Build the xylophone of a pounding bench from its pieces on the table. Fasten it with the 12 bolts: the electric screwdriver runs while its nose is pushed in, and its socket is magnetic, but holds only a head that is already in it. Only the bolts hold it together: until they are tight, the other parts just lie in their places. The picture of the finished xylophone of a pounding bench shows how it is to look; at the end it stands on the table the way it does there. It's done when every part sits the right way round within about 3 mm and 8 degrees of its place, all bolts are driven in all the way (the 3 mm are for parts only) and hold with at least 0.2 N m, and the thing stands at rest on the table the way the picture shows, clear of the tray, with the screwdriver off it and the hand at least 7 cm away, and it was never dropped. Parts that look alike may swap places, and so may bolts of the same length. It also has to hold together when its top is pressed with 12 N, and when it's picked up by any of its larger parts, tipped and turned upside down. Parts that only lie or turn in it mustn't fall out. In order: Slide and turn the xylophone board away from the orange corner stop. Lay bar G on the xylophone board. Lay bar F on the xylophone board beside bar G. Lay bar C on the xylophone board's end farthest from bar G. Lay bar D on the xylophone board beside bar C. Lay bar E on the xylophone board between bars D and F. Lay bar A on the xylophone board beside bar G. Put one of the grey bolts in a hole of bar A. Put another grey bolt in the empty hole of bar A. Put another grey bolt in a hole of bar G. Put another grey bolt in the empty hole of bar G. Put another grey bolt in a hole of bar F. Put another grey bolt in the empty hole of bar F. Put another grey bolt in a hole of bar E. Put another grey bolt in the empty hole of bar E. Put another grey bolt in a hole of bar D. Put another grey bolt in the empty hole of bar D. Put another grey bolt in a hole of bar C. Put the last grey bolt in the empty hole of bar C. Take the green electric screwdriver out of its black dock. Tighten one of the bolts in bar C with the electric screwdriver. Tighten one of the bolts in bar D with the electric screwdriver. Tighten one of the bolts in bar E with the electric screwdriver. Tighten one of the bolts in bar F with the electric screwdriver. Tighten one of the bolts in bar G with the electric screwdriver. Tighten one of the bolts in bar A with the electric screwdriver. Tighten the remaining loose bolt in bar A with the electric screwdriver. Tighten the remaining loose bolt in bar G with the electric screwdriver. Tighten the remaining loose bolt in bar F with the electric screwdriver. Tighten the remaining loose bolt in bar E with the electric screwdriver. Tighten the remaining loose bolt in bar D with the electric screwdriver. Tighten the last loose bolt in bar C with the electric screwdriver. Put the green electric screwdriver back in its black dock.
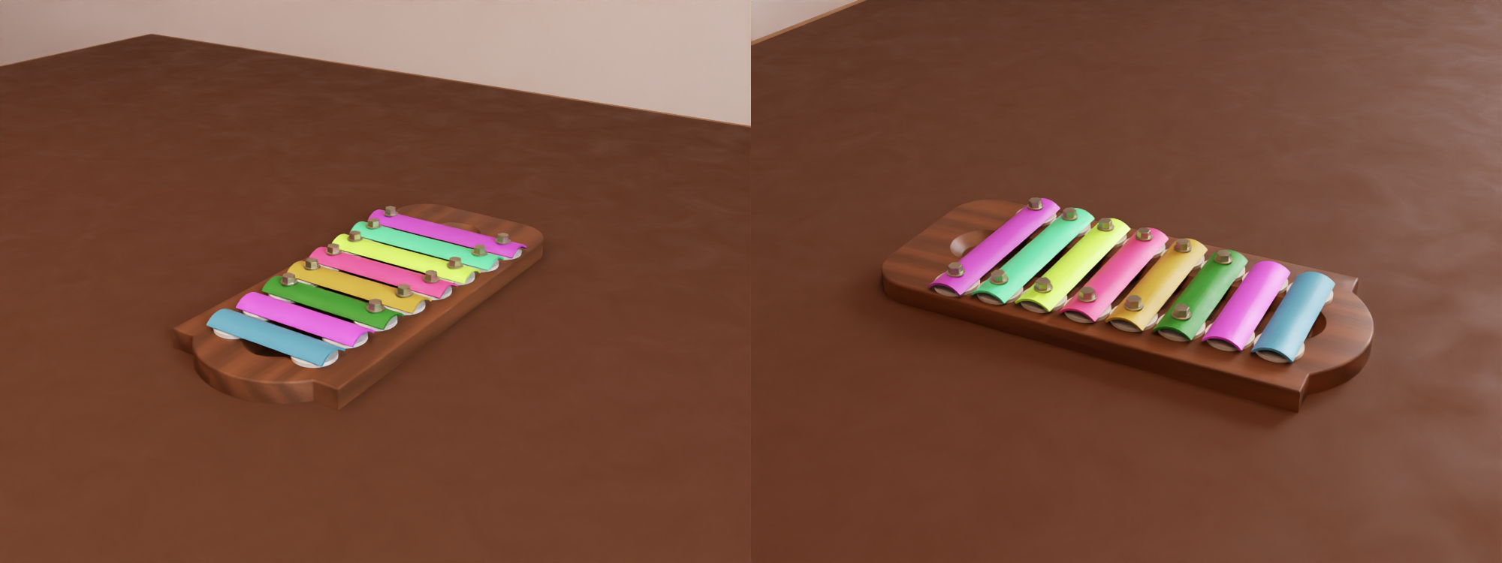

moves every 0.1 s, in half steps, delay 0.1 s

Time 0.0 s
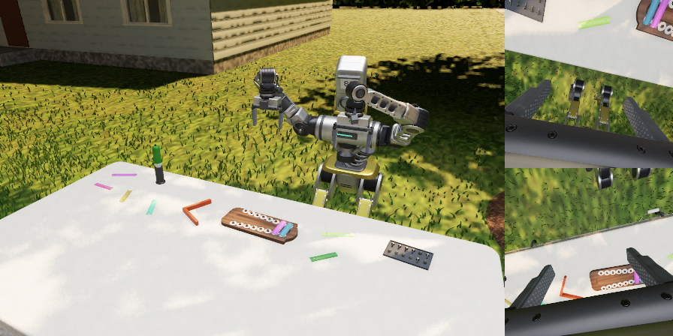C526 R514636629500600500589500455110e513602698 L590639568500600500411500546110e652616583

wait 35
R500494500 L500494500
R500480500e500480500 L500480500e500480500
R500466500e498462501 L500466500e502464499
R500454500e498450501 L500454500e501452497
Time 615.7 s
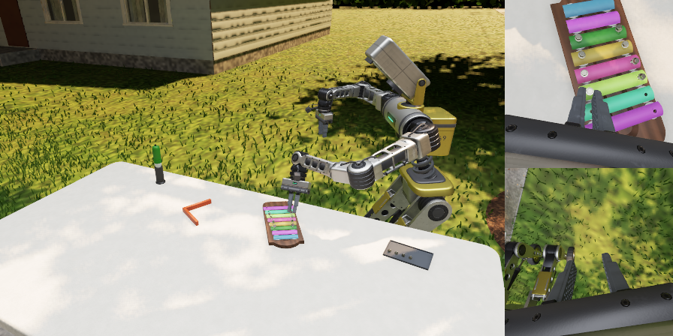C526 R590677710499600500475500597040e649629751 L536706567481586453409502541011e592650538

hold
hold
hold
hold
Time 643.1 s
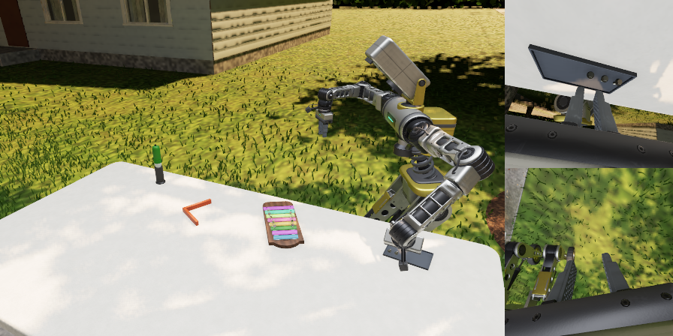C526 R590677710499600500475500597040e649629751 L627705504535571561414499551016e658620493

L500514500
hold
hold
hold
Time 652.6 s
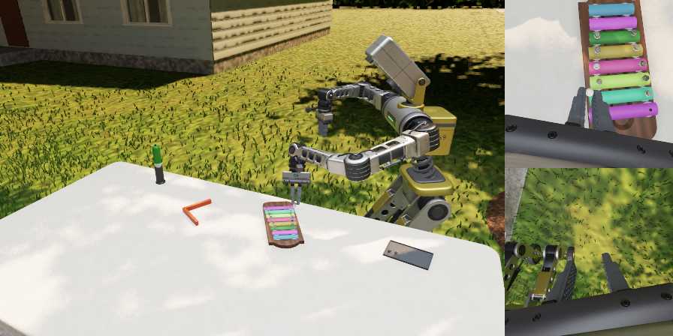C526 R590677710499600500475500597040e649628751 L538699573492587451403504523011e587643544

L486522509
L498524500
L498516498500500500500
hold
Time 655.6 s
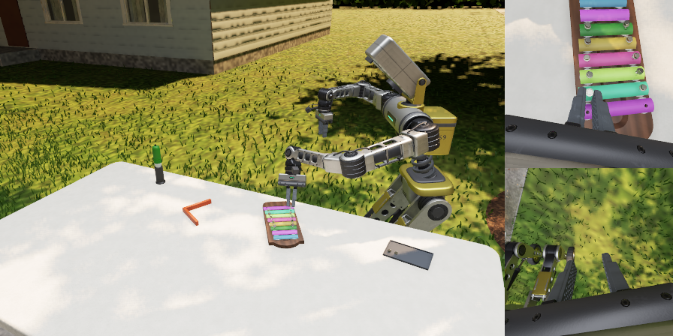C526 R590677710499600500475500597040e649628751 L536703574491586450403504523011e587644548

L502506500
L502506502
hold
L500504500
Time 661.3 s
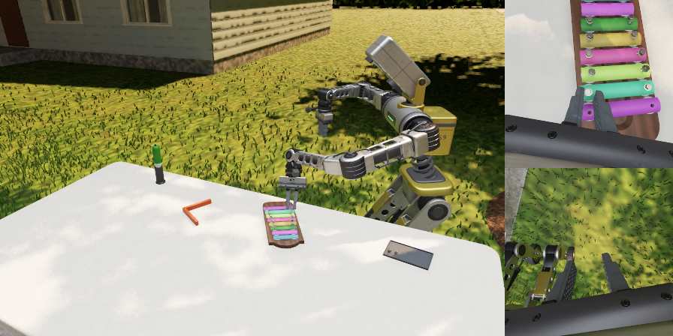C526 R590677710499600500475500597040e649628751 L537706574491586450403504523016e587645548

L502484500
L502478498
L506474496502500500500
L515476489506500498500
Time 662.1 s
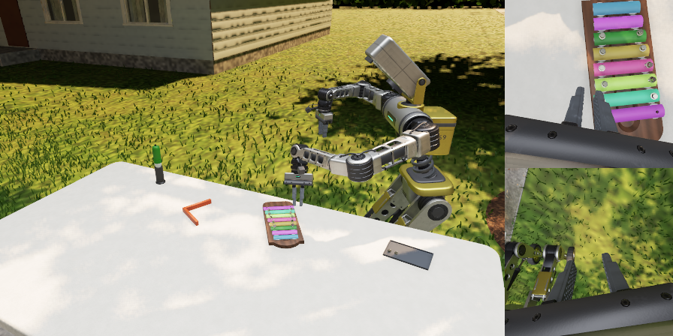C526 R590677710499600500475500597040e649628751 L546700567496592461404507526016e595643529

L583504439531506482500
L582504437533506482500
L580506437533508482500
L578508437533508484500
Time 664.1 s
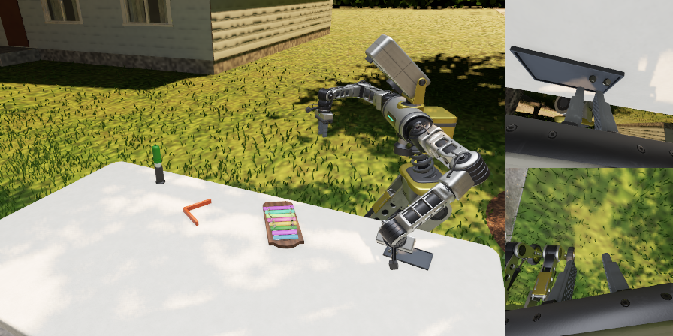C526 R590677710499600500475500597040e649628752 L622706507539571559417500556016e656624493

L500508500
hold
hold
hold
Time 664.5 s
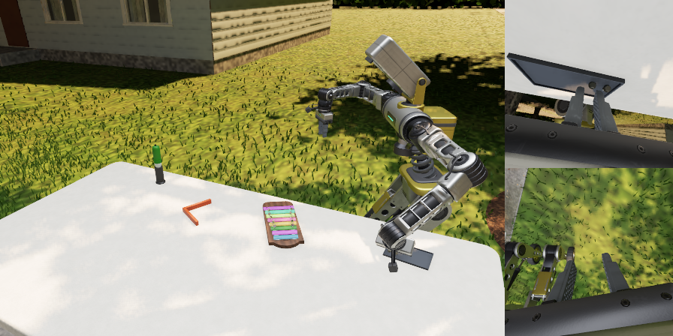C526 R590677710499600500475500597040e649628751 L622707507539571559417500556016e655624493

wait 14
L500506500
L500514500
L498514500
L498512500502502500500
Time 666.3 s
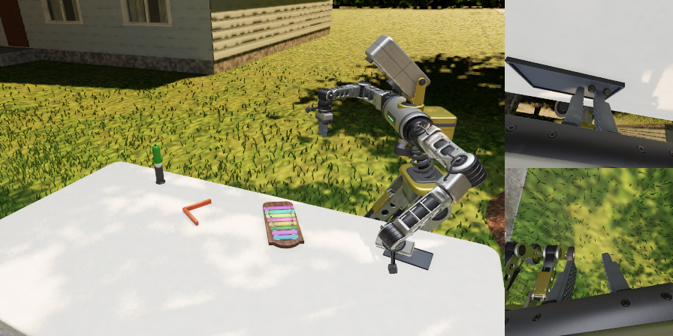C526 R590677710499600500475500597040e649628751 L622709507539571559417500556016e654625493

hold
L500502500500500500500
L500500500498500500497
L500500500500500500497
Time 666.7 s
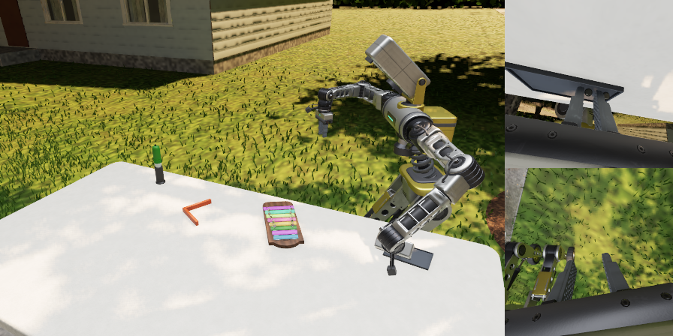C526 R590677710499600500475500597040e649628751 L622710507540570559417500556013e653626493

L500500500500500500497
hold
L500500500500500500497
hold
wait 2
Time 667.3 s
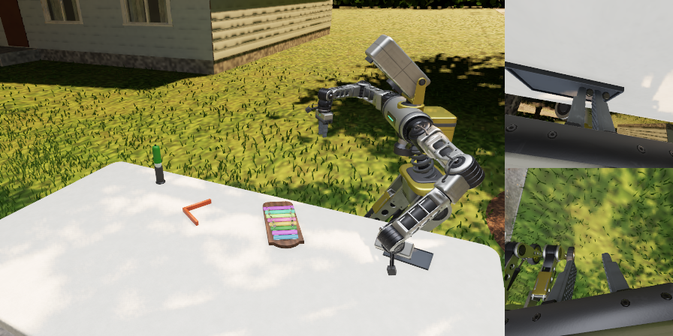C526 R590677710499600500475500597040e649628751 L622710507540570559417500556011e653626493

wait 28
L500496500
L500486500
L498474502
L494468504498500502500
L479472513494500506500
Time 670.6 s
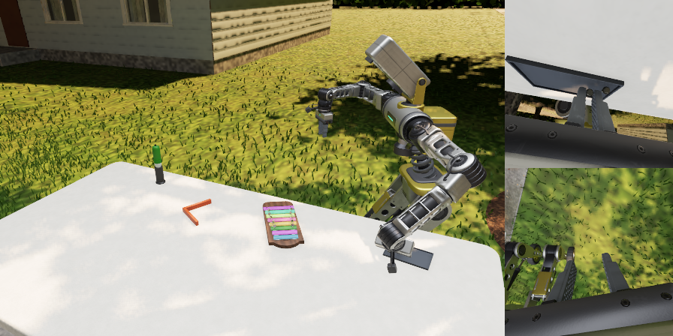C526 R590677710499600500475500597040e649628751 L622706508540571559417500556011e656624493

L455488527491502511500
L432498540485502517500
L419500551481502521500
L417498557481504521500
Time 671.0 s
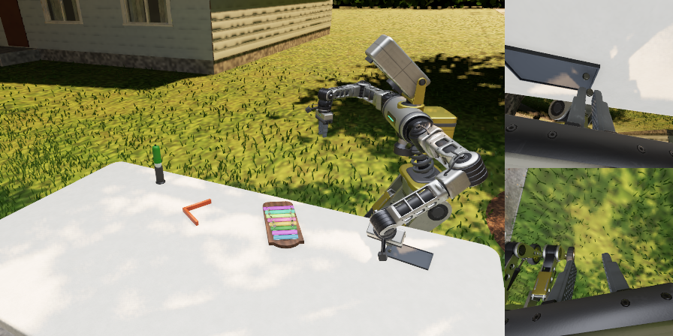C526 R590677710499600500475500597040e649628751 L610704514533580551418497558011e654625493

L417498557479504521500
L415500557479504521500
L415502559479504521500
L415502561479504523500
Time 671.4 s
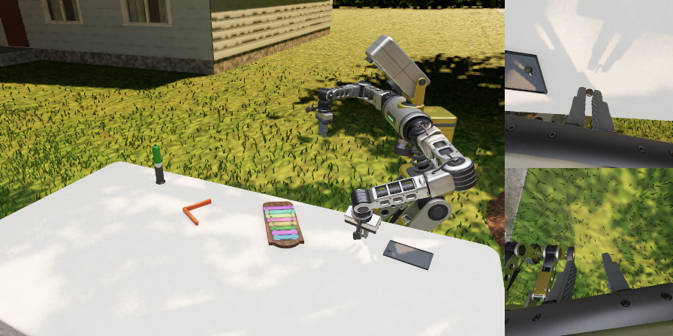C526 R590677710499600500475500597040e649628751 L592704527521591537421493561011e645630494

L413500561479504523500e437526516
Re500502500 L411498557479504521500
L413496553477504521500e427524526
L417494553477504521500
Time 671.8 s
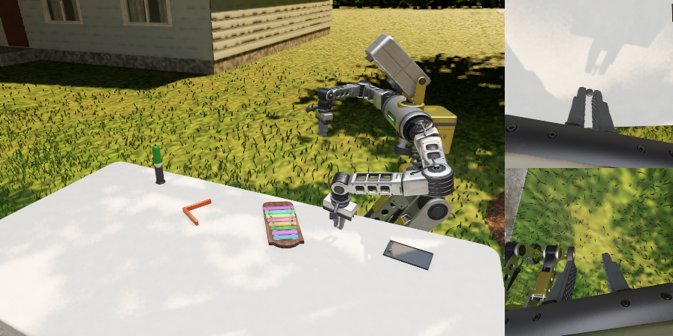C526 R590678710499600500475500597040e649628751 L573704540506598521425491565011e630637498

L417490557477504521500
L417494557477504519500
L417494555477504519500
L417494555477506519500e423508559
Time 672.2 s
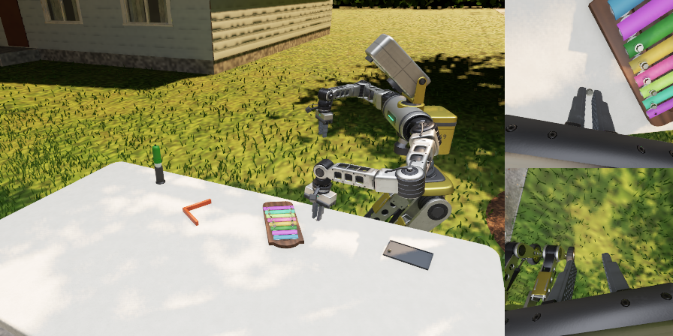C526 R590677710499600500475500597040e649628752 L554702552491600503428492569011e613641508

L415492555477506519500
L413492557477504519500
L415494557477504519500
L415494557475506519500
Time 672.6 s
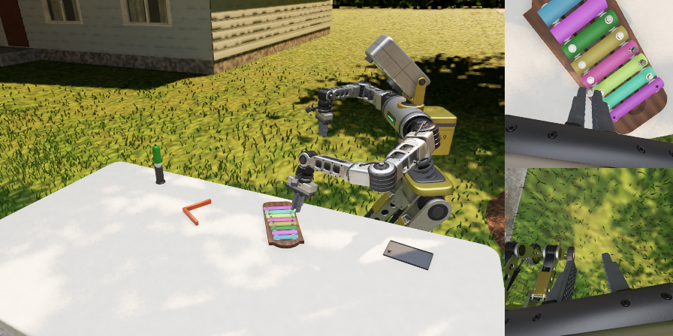C526 R590677710499600500475500597040e649628751 L535700565477596486432494573011e597642525

L413492555475506519500
L421494549479504517500
L436498540483502513500
L456506529486502509500
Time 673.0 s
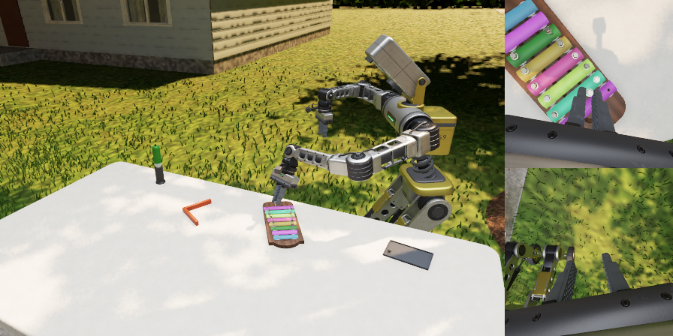C526 R590677710499600500475500597040e649628751 L517699576464589471434498575011e587642545

L479520515494502504500
L492526504498502502500
L498522498
L500512498
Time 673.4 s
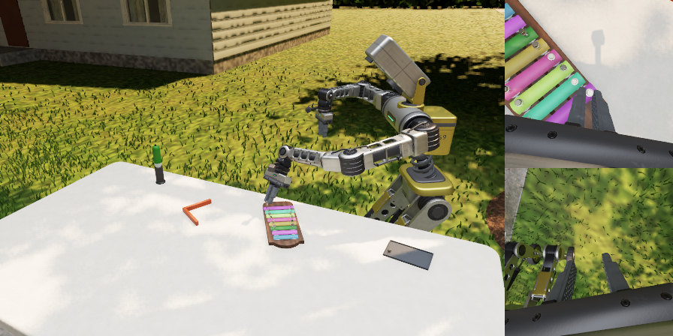C526 R590677710499600500475500597040e649628751 L512702580461586467435500576011e586643550

L500506500
L500502500
hold
hold
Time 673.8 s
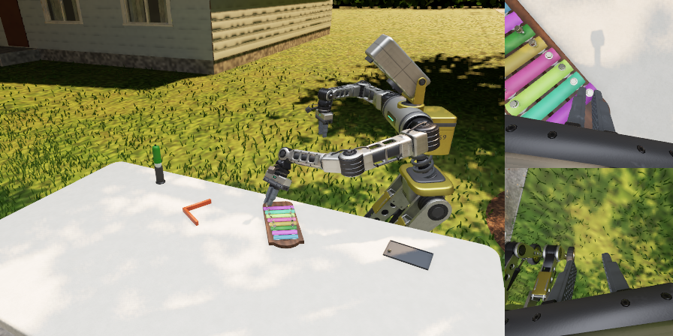C526 R590677710499600500475500597040e649628751 L512704579461586467435500576011e586644550

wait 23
L500502502
L498502502502500502500
L498504502
hold
L500504502
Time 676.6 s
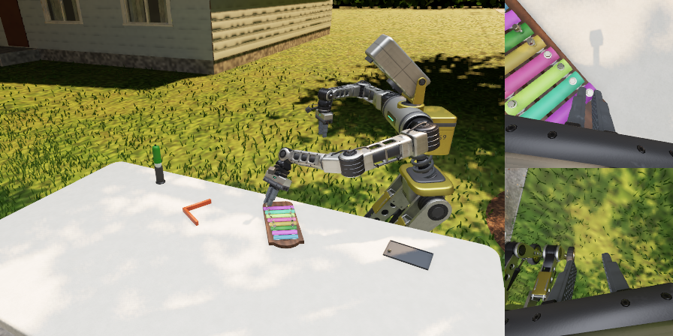C526 R590677710499600500475500597040e649628751 L512704580460586468435498576011e586644550

hold
L500504500
L498504500
L500504500
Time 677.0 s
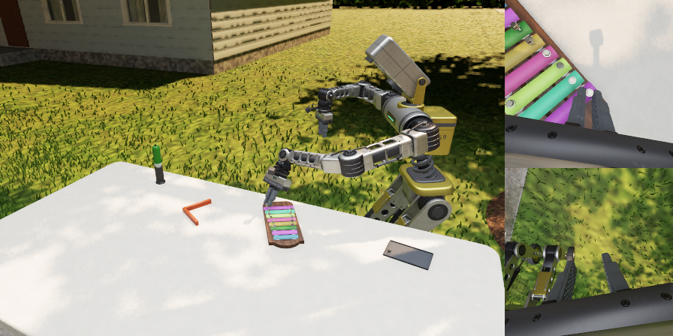C526 R590677710499600500475500597040e649628751 L512705580460586468435498576011e586644550

hold
L502504500
L502506500
hold
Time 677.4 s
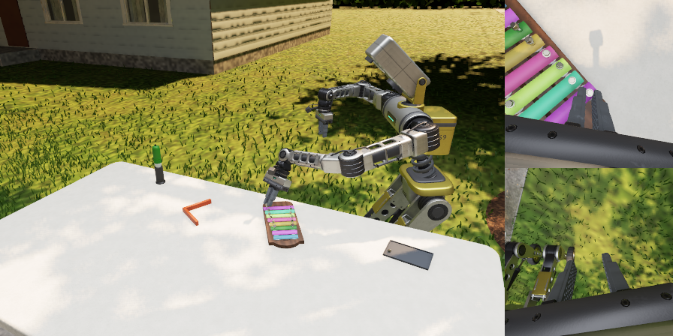C526 R590677710499600500475500597040e649628751 L512705580460586468435498576011e586644550

L502508498
hold
hold
L500500500
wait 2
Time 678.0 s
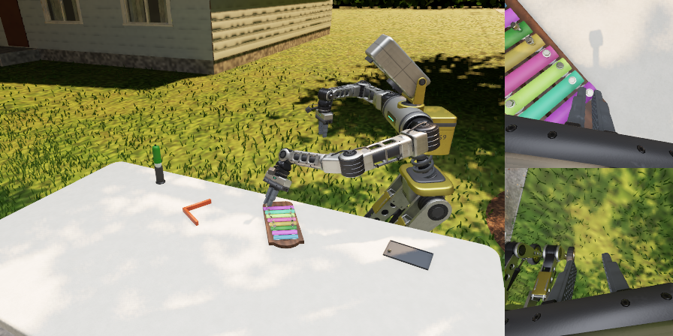C526 R590677710499600500475500597040e649628751 L512705580460586468435498576011e586644550

hold
hold
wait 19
L502500500
L502500498
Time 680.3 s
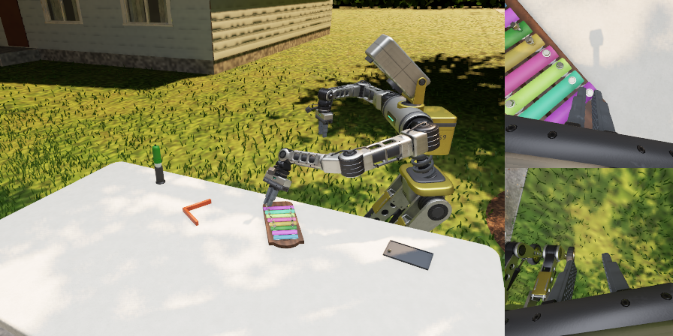C526 R590677710499600500475500597040e649628751 L512705580460586468435498576011e586644550

L500498496502500502500
hold
L500500500502500500500
L500502502
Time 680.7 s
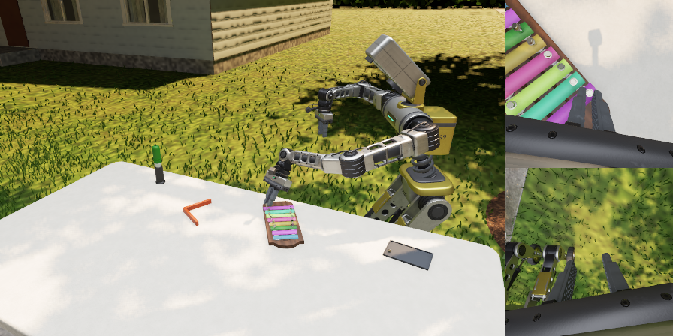C526 R590677710499600500475500597040e649628751 L512704580460586469435497576011e587644549

L500504500
hold
L500502500
L500502500
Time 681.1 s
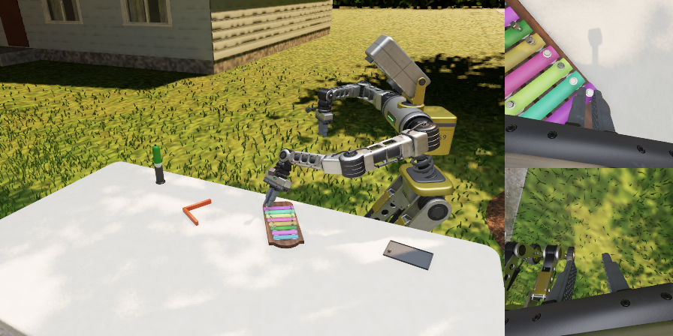C526 R590677710499600500475500597040e649628751 L512705579460586469435497576011e587644549

L502502500
L502504500
hold
L500502498
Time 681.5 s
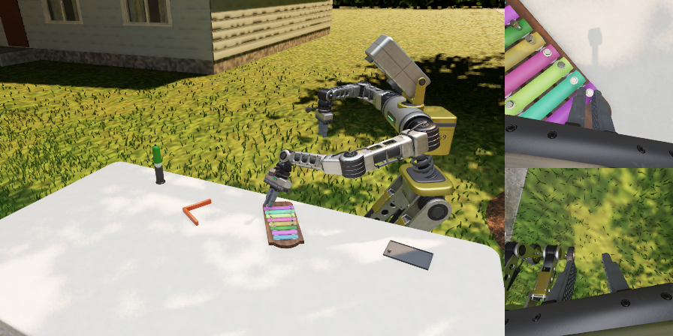C526 R590677710499600500475500597040e649628752 L512706579460586469435497576011e587645549

hold
hold
hold
L500500500
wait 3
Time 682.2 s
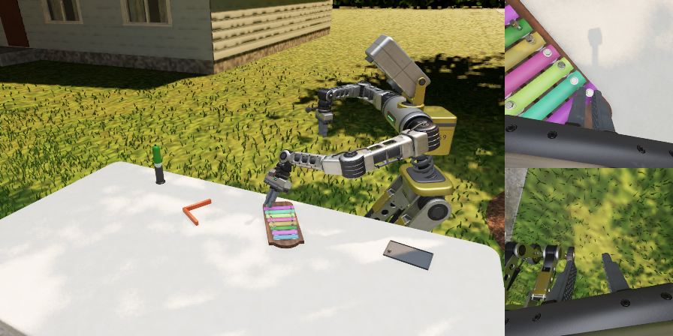C526 R590677710499600500475500597040e649628752 L512706579460586469435497576011e587645548

hold
hold
hold
hold
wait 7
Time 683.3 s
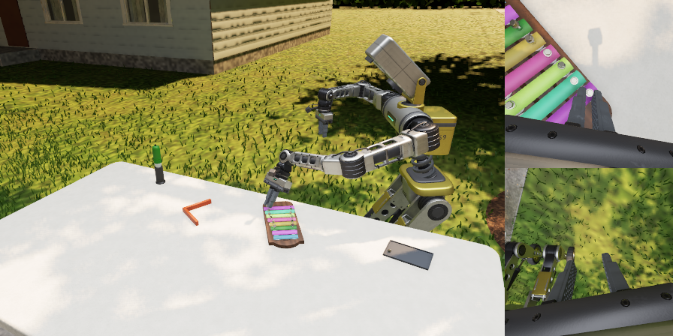C526 R590677710499600500475500597040e649628751 L512706579460586469435497576011e587645548

hold
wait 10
L500500500500500500505
hold
hold
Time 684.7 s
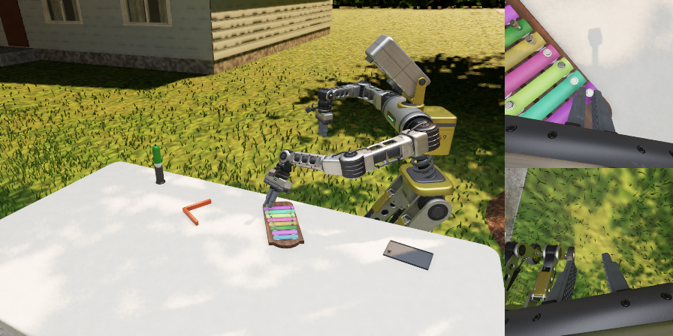C526 R590677710499600500475500597040e649628751 L512706579460586469435497576016e587645548

hold
hold
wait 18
L500496500
L500490500
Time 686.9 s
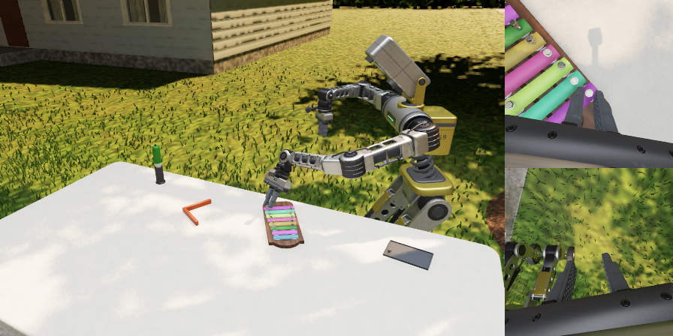C526 R590677710499600500475500597040e649628751 L512706579460586469435497576016e587645548

L500482500
L502478500
L508474496502500498500
L521476487506500496500
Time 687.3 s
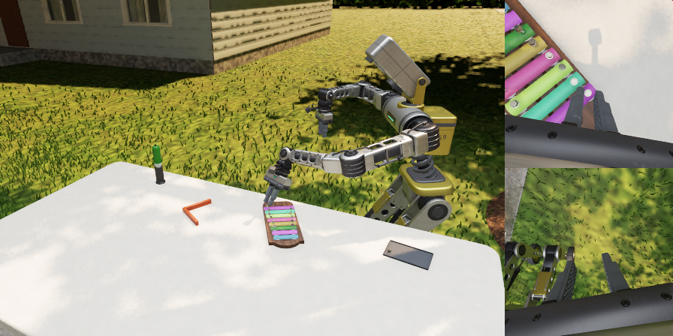C526 R590677710499600500475500597040e649628752 L513702579460586470436497576016e587642547

L542490469511498489500
L564504456519498485500
L577508451523498481500
L585506447525498479500
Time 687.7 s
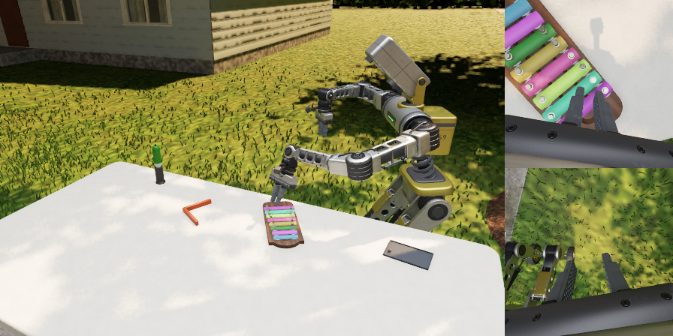C526 R590677710499600500475500597040e649628751 L524700572468592479434494575016e594642531

L589506445525498479500
L589506441525498479500
L589506441525498479500
L591506441525498477500
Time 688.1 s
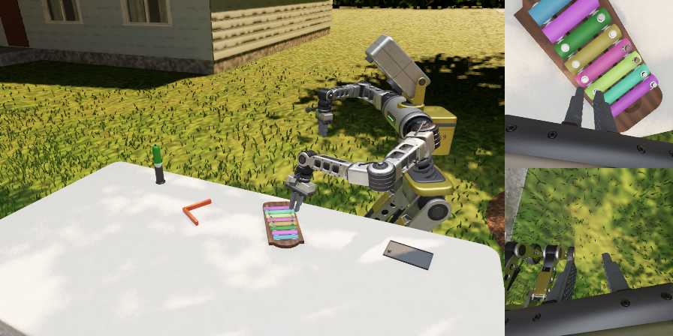C526 R590677710499600500475500597040e649628751 L543701560483598497432491573016e608641512

L595508440525498477500
L595510438525498479500
L590508437525498477500
L588506437525498477500
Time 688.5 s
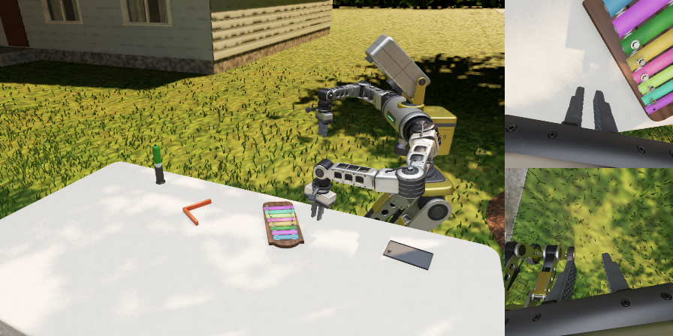C526 R590677710499600500475500597040e649628751 L563702546499599515429489570016e627638500

L590504435525500477500
L592502434523500477500
L589502441523498477500
L585504445523498477500
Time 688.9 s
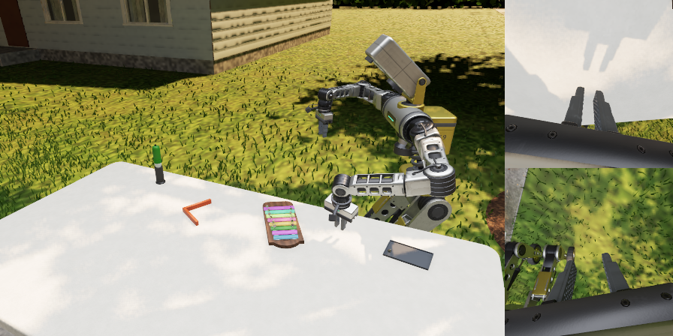C526 R590677710499600500475500597040e649628751 L583703532515593532427488567016e643631494

L587504447523498477500
L587502447523498479500
L587498447523498477500
L583494447523500477500
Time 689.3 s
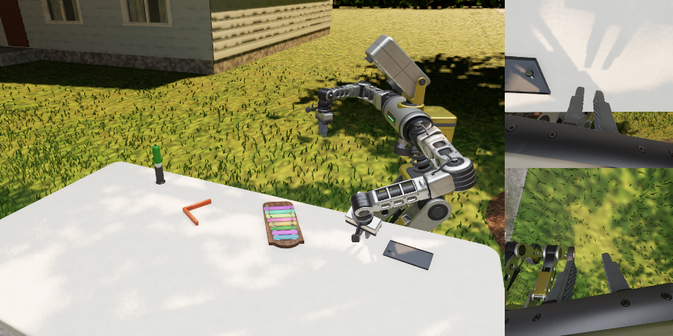C526 R590677710499600500475500597040e649628751 L602703521529582549424489564016e652626493

L573496452519500481500
L556504461513500485500
L535518476508500492500
L515524489
